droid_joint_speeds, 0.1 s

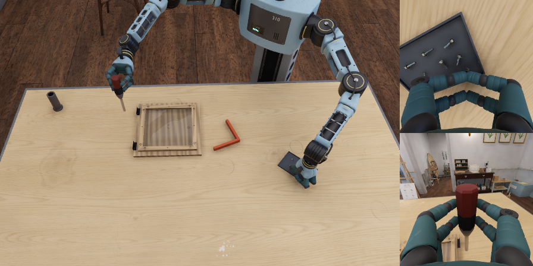R joints 106 48 -132 60 -135 -28 -26, 752 -331 1064, 87 48 -15, 48 -88 0, 25, tips 19 -20 131, 19 22 130, -19 21 130, -19 -20 130. L joints 72 55 -91 60 88 -71 -114, 534 443 768, 0 0 -100, 50 87 0, 0, tips 19 5 108, 19 -5 108, -19 -5 109, -19 6 109. Torso joints 660. Base. Camera 1314 446 1995, -49 -33 -81, -57 82 1

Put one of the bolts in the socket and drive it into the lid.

[0.00, 0.00, 0.00, 0.00, 0.00, 0.00, 0.00, 0.90, 0.000, 0.000, 0.000, 0.000, 0.000, 0.000, 0.000, 0.000, 0.000, 0.000, 0.000, 0.000, 0.00, 0.00, 0.00, 0.00, 0.00, 0.00, 0.00, 1.00, 0.000, 0.000, 0.000, 0.000, 0.000, 0.000, 0.000, 0.000, 0.000, 0.000, 0.000, 0.000, 0.000, 0.000, 0.000, 0.00]
